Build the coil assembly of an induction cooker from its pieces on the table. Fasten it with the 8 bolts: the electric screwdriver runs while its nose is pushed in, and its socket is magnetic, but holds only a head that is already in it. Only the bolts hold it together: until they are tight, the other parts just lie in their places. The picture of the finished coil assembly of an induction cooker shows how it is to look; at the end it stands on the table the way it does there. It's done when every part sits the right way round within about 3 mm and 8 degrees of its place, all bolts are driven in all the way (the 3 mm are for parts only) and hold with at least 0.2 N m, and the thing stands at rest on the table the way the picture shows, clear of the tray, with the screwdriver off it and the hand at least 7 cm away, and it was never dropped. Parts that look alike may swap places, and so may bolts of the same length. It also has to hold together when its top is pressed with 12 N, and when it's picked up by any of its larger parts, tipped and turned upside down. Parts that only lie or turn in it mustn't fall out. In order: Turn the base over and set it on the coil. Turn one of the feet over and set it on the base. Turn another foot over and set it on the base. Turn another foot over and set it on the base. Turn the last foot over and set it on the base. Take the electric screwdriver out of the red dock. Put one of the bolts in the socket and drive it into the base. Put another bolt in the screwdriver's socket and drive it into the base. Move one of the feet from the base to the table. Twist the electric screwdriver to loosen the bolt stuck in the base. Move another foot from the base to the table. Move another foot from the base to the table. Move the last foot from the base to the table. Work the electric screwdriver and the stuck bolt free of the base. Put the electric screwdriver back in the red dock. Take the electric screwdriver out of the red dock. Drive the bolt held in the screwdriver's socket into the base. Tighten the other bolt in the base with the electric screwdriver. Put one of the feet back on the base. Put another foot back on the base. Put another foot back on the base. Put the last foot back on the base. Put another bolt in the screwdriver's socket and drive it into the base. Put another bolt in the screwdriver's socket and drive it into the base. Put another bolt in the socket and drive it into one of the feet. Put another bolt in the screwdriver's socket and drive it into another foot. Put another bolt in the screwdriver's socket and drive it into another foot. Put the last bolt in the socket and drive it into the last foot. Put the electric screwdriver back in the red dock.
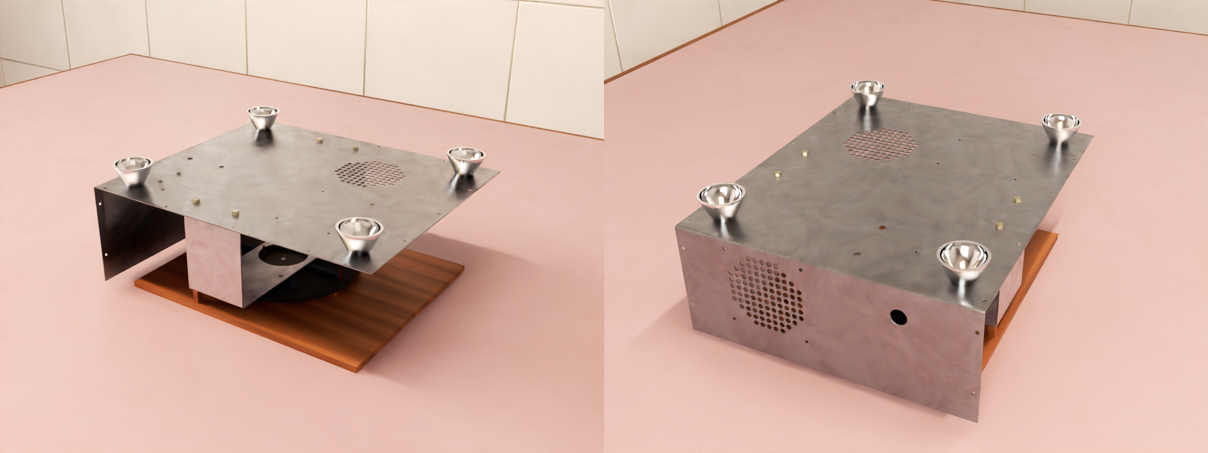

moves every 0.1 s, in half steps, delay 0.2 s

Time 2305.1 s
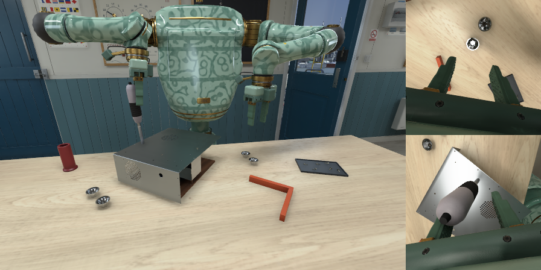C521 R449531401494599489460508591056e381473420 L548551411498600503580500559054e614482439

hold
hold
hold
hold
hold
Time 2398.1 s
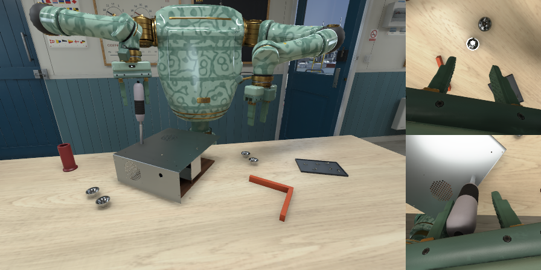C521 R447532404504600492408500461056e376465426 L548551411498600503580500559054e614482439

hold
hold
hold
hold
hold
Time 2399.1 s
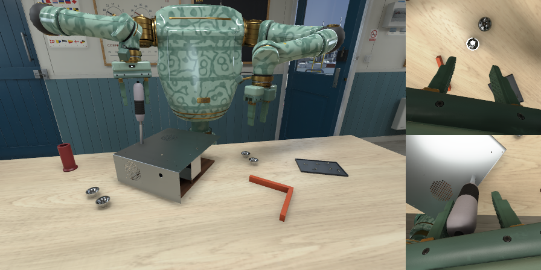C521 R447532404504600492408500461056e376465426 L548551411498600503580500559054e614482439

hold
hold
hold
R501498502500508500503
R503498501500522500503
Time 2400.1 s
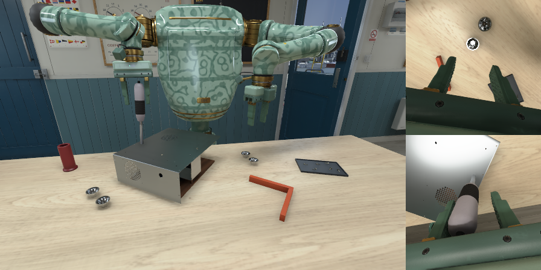C521 R448531404501600491400500492054e377466424 L548551411498600503580500559054e614482439

R503498501499536498500
R504498502499536498500
R503498501500536500500
R504498500500536500500e510494489
R505498501500536500500
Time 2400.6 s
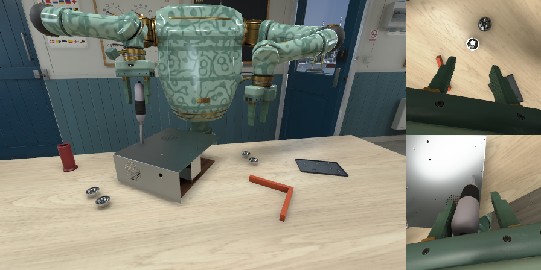C521 R448531404498600491404501527054e379467422 L548551411498600503580500559054e614482439

R504498502497536499500
R501498502497536499500
R502498499499534498500
R501498497499534498500
R500498500498536497500
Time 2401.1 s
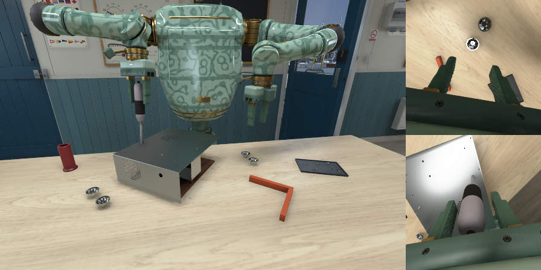C521 R449530403496600491419502558054e381467420 L548551411498600503581500559054e614481439

R499498503498536497500
R499498503498536497500
R500500500498536497500
R500500500498536497500
R500498500498536497500
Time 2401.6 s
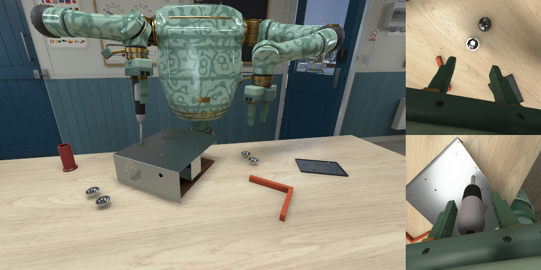C521 R449530404496599491441505581054e381469420 L548551411498600503580500559054e614481439

R500498500498534497500
R500500500498534497500
R500500500498536497500
R501498502501536497500
R501498502501536497500
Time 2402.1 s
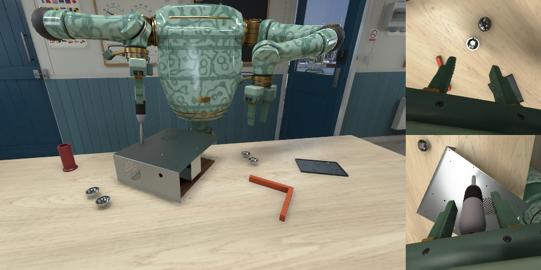C521 R449530403496599491473508596054e380470420 L548551411498600503580500559054e614481439

R500500500498536497500
R498500501498536497500
R498500501498536497500
R500500500498536497500
R500500500498536497500
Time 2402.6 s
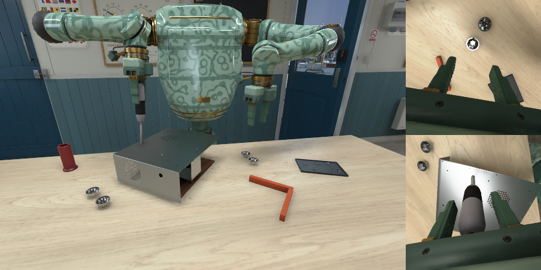C521 R449530403496600492508509599054e380472421 L548551411498600503580500559054e614481439

R501500502498536497500
R501500502498536497500
R500498500499528498500
R500498500500514500500
hold
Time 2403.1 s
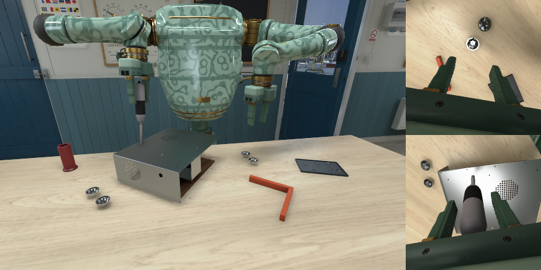C521 R449530403496600492540509591054e380474421 L548551411498600503580500559054e614481439

hold
hold
hold
hold
R500500500500500500486
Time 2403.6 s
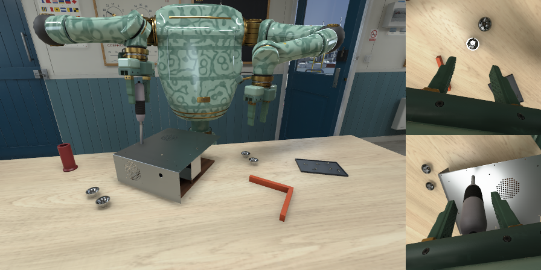C521 R449530403495600492541509591054e381474420 L548551411498600503580500559054e614481439

hold
hold
hold
hold
hold
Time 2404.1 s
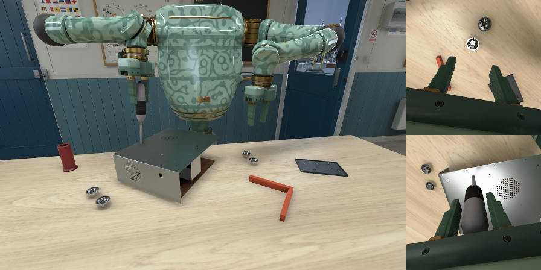C521 R449530403495600492541509591040e381474420 L548551411498600503580500559054e614481439

hold
hold
hold
hold
hold
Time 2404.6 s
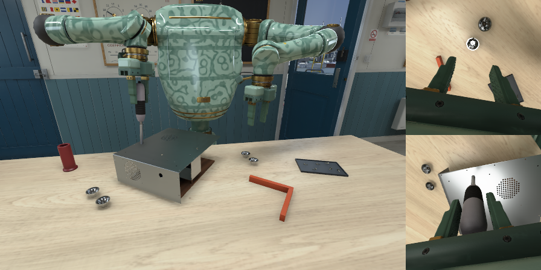C521 R449530403495600492541509591040e381474420 L548551411498600503580500559054e614481439

hold
hold
hold
hold
hold
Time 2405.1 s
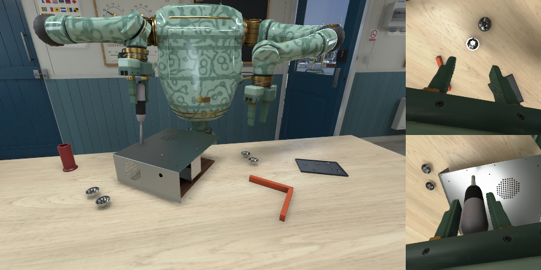C521 R449530403495600492541509591040e381474420 L548551411498600503580500559054e614481439

hold
hold
R499498503497500499500
R500498504
R500498504497500499500
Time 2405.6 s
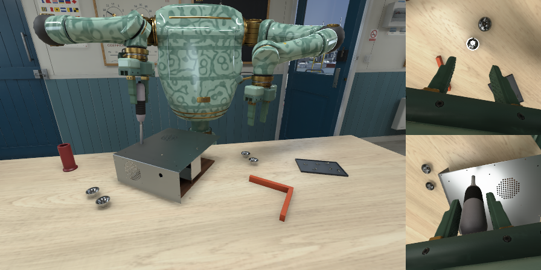C521 R449530403496599491541510590040e380474421 L548551411498600503580500559054e614481439

hold
R501500502498500501500
R499500503
R499498503498500501500
hold
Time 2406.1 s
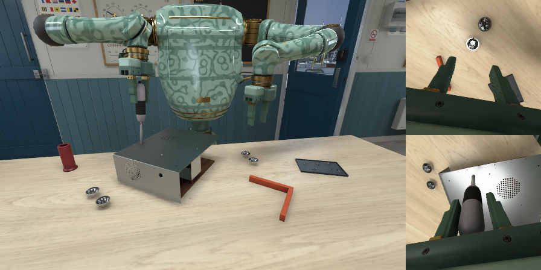C521 R449530404495599489541512590040e380474421 L548551411498600503580500559054e614481439

hold
hold
hold
hold
hold
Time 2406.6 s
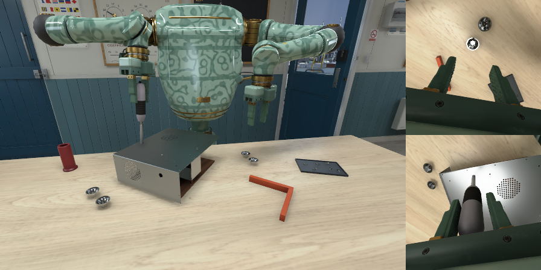C521 R449530404495599489541512590040e380474421 L548551411498600503580500559054e614481439

hold
hold
hold
hold
hold
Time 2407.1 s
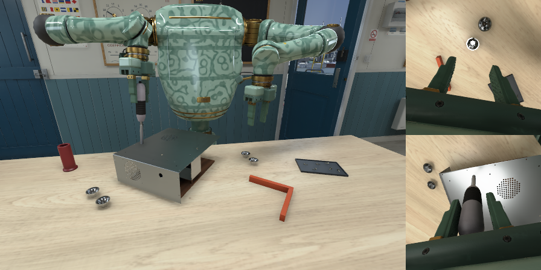C521 R449530404495599489541512590040e380474421 L548551411498600503580500559054e614481439

hold
hold
R501500502
hold
R501502502
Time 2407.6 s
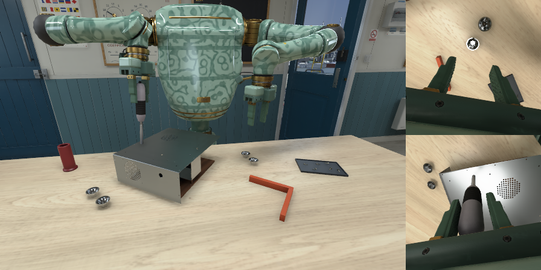C521 R449530404495599489541512590040e380474421 L548551411498600503580500559054e614481439

R501502502498500501500
hold
R499498503
hold
hold
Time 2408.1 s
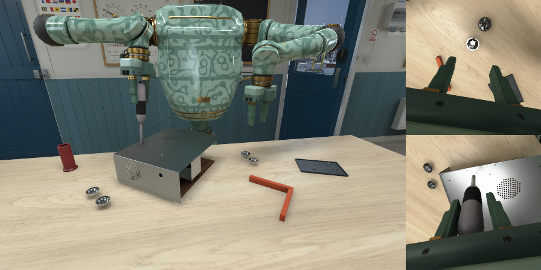C521 R449530404495599488541513590040e381474420 L548551411498600503580500559054e614481439

R501500502
hold
hold
hold
hold
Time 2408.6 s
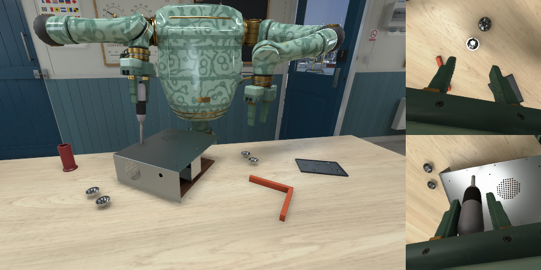C521 R450530404495599488541513590041e381474420 L548551411498600503580500559054e614481439

hold
hold
hold
hold
hold
